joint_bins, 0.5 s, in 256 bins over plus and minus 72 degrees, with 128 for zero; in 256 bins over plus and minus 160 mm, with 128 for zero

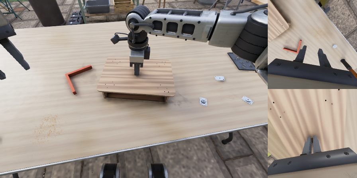R joints 88 11 -95 74 -91 84 -22, 495 -13 78, 1 0 -100, 100 -9 1, 7. L joints 120 72 -97 123 -70 103 -88, 330 290 243, 0 0 -100, -64 77 0, 40. Torso joints 333. Base. Head 0 52. Camera 115 0 439, 62 0 -79, 0 -100 0

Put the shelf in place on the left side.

129 140 127 157 126 127 132 0 128 128 128 128 128 128 128 93 128 128 128 128 128 128
